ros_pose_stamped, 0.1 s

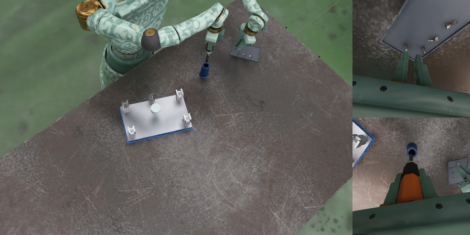R 460 136 267, 1 0 -100, -55 84 -1, 30. L 459 373 42, -12 -27 -95, 87 -49 3, 13. Base. Camera 1129 -754 1795, -29 31 -90, 65 76 6
right_pose: {position: {x: 0.4595, y: 0.1355, z: 0.2667}, orientation: {x: -0.285, y: 0.958, z: -0.002, w: 0.003}}
right_gripper: {position: 0.0297}
left_pose: {position: {x: 0.4595, y: 0.3726, z: 0.0417}, orientation: {x: 0.855, y: 0.496, z: -0.122, w: 0.089}}
left_gripper: {position: 0.0131}
base: {forward: 0.0000, left: 0.0000, turn_left: 0.000}

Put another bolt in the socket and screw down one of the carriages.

right_pose: {position: {x: 0.4595, y: 0.1354, z: 0.2677}, orientation: {x: -0.286, y: 0.958, z: -0.002, w: 0.003}}
right_gripper: {position: 0.0003}
left_pose: {position: {x: 0.4715, y: 0.3756, z: 0.0414}, orientation: {x: 0.925, y: 0.367, z: -0.072, w: 0.067}}
